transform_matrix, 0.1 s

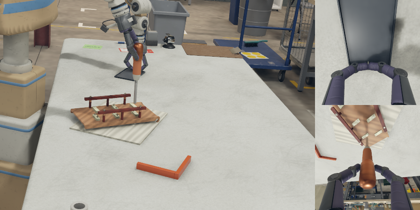R 537 -108 248, 43 7 -90, -13 99 2, 29, tips 0 -23 145, 0 22 145. L 372 448 1, 1 0 -100, -100 6 -1, 0, tips 0 9 129, 0 -5 129. Base. Camera 1030 -1779 739, -22 91 -36, 96 27 9
right matrix: -0.893 -0.135 0.429 0.537 -0.115 0.991 0.072 -0.108 -0.435 0.015 -0.900 0.248; gripper: 0.029; thumb: 0.000 -0.023 0.145; index: 0.000 0.022 0.145
left matrix: -0.058 -0.998 0.012 0.372 -0.998 0.058 0.003 0.448 -0.004 -0.012 -1.000 0.001; gripper: 0.000; thumb: 0.000 0.009 0.129; index: 0.000 -0.005 0.129
base: 0.000 0.000 0.000

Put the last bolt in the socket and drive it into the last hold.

right matrix: -0.893 -0.134 0.430 0.537 -0.114 0.991 0.073 -0.108 -0.436 0.016 -0.900 0.250; gripper: 0.014; thumb: 0.000 -0.001 0.136; index: 0.000 -0.010 0.130
left matrix: -0.057 -0.998 0.012 0.372 -0.998 0.057 0.003 0.438 -0.004 -0.012 -1.000 0.002; thumb: 0.000 0.007 0.128; index: 0.000 -0.001 0.127
